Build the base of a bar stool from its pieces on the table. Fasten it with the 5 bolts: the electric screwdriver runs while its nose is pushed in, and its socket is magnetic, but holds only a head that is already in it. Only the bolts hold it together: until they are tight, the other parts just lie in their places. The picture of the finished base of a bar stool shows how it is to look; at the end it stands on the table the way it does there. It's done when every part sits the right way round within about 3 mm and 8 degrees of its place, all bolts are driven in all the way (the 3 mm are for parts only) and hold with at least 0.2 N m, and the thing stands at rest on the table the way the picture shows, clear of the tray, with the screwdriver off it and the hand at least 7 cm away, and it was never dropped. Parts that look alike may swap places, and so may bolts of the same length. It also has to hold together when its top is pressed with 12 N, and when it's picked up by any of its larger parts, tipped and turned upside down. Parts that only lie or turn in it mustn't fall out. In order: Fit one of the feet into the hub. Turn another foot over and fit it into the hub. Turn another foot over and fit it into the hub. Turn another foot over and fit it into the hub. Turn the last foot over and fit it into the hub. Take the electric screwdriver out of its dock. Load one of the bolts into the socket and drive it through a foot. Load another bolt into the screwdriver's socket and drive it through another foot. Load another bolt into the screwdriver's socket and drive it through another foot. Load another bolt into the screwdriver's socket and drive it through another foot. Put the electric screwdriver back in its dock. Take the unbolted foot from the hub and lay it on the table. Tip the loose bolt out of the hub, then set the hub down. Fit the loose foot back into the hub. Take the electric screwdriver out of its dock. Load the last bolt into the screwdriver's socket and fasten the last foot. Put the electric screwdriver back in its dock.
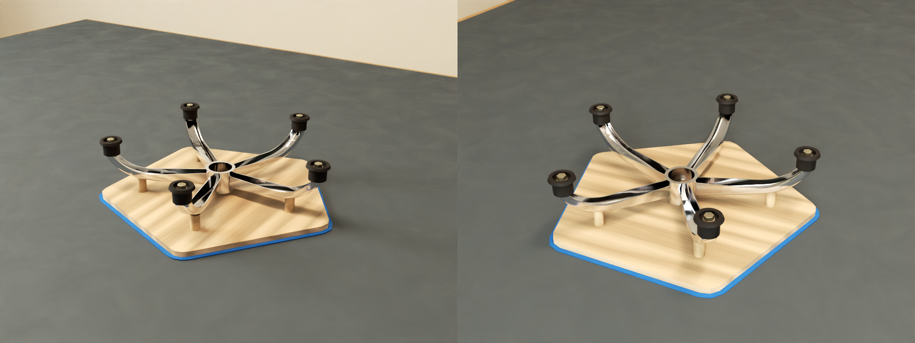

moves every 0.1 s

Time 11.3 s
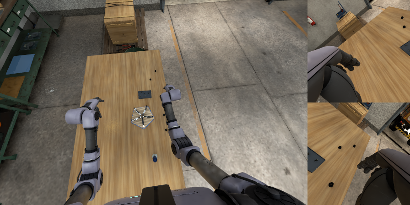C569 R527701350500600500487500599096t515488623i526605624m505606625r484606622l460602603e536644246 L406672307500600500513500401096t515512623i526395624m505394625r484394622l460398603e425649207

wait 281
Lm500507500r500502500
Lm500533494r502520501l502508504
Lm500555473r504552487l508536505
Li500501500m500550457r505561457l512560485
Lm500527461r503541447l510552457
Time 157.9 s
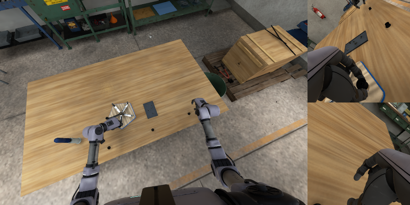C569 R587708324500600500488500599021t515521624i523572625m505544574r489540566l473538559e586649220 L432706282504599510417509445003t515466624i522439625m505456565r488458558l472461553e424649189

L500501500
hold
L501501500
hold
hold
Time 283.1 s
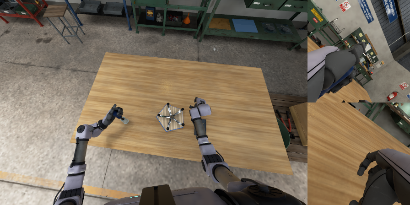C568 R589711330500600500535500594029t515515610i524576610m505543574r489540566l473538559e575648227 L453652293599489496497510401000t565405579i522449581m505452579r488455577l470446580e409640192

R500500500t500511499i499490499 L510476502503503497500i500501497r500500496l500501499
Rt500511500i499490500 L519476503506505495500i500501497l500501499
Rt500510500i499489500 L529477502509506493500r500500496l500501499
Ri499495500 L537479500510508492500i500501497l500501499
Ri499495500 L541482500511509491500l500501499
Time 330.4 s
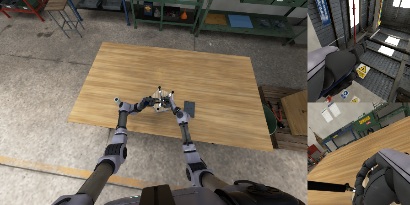C569 R513694325411542519521501598000t516542608i521549609m505545562r488543556l472540550e554653214 L500648298577465447478563426000t566406579i522455577m505458575r489461573l472455574e452645237

hold
hold
Lm500499495
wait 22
R502500500 L500499502500499501500
R504500501 L501499505499499502500
R508499500 L501499513497498505500
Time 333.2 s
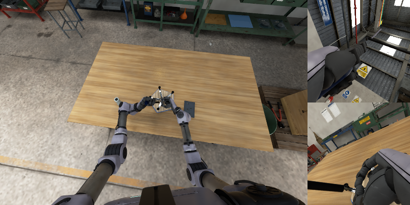C569 R514694325411542519521501598000t516542608i521549609m505545562r488543556l472540550e555653214 L500648300578465448477561424000t566406579i522455577m505458575r489461573l472455574e452645236

R512498500 L502498522494496508500r500499496
R516495499499500497500t501504498i500496498m500500502r500500501l500500501 L503497531491495510500
R519492499498500494500t500499499i500502499m500499506r500499505l500499504 L503497537489494512500
R519488499496500491500t500494500i501508500m500497508l501498507 L503497540489493513500
R519485499495499489500t500493501i501509501m500499508r500497507l500499506 L504498539489493514500
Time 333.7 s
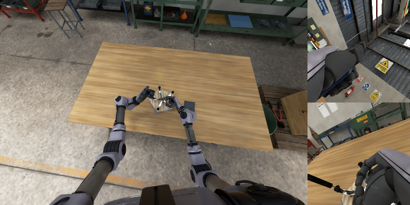C569 R524690325416551517521503598000t516538607i522554608m505543569r488542561l473538556e559653212 L502647318589474462475541413000t566406579i522455577m505458575r489461573l472455574e451643240

R518483499495499487500m500500506r500498506l500499505 L505497538488493514500i500500496
R518483499495499486500 L506497538488492514500
R516483499495499486500 L505499536489493513500
R513485499495499488500 L504503532491494511500
R509490500496500492500 L503508524494496508500
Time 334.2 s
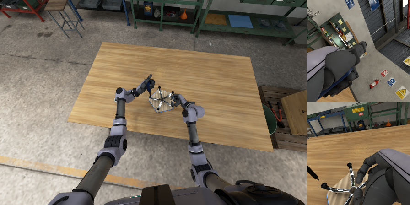C569 R533683324429570510521507598001t516535608i522558610m505543574r489540566l473538559e560653213 L504648337596487475478519404000t566406579i522455577m505458575r489461573l472455574e452639246

R506495500498500495500 L502511514497497505500
L501511506498498503500
L501507502
R500500500 L501502502
L501500501501500501500
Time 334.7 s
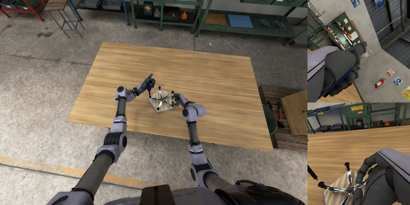C569 R534682324431572509521508597001t516535608i522558610m505543574r489540566l473538559e560653214 L505652339597490477479515403000t566406579i522455576m505458575r489461573l472455574e452637250

hold
L500500500500500501500
hold
hold
hold
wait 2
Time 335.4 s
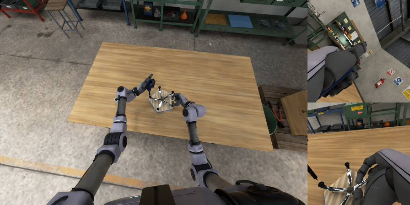C569 R534682324431572509521508597001t516535608i522558610m505543574r489540566l473538559e560653213 L505652339597490477479515403000t566406579i522455576m505458575r489461573l472455574e452637250

hold
hold
hold
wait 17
L501502500
L503505499
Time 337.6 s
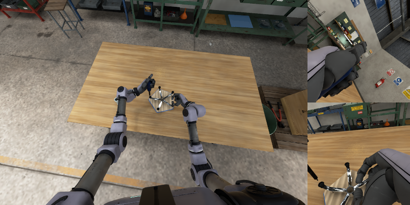C569 R534682324431572509521508597001t516535608i522558610m505543574r489540566l473538559e560653213 L505653339597490477479515403000t566406579i522455576m505458575r489461573l472455574e452637250

L504507498
L503509498
L501508499
L500506500
hold
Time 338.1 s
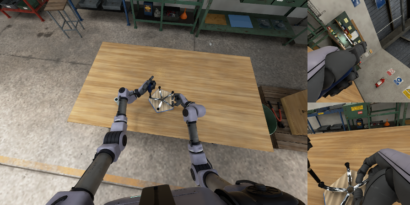C569 R534682324431572509521508597001t516535608i522558610m505543574r489540566l473538559e560653213 L506657338597490477479515403000t566406579i522455576m505458575r489461573l472455574e452636251

hold
hold
hold
hold
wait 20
L500500501
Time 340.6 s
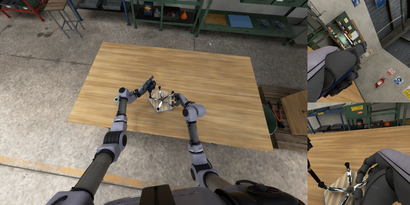C569 R534682324431572509521508597001t516535608i522558610m505543574r489540566l473538559e560653213 L506657338597490477479515403000t566406579i522455576m505458575r489461573l472455574e452636251

L500501502
hold
L499501501
hold
L500501500
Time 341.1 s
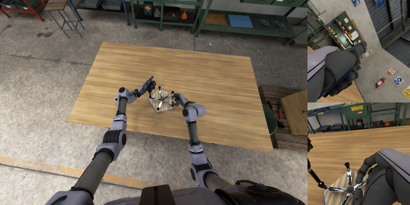C569 R534682324431572509521508597001t516535608i522558610m505543574r489540566l473538559e560653213 L506657339597490477479515403000t566406579i522455576m505458575r489461573l472455574e452635253

hold
L500501500
L500503501
L500505501
L500505501
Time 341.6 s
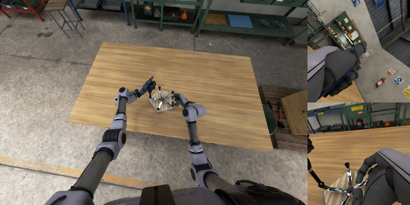C569 R534682324431572509521507597001t516535608i522558610m505543574r489540566l473538559e560653213 L506659339597490477479515403000t566406579i522455576m505458575r489461573l472455574e452634254

L500499500r500499495
hold
hold
L500499500
Lm500499495
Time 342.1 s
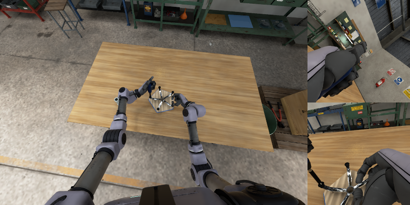C569 R534682324431572509521508597001t516535608i522558610m505543574r489540566l473538559e560653213 L506658339597490477479515403000t566406579i522455576m505458575r489461572l472455574e452634253

hold
hold
L500499501i500500496
L500498501
L500498500
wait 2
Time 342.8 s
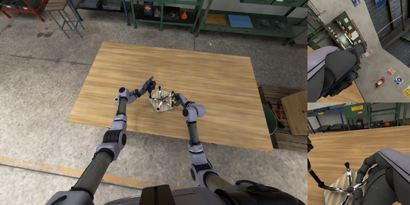C569 R534682324431572509521508597001t516535608i522558610m505543574r489540566l473538559e560653213 L506658339597490477479515403000t566406579i522455576m505458575r489462572l472455574e452635253

L500499501
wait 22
L500499500
L499498500
L499499500
hold
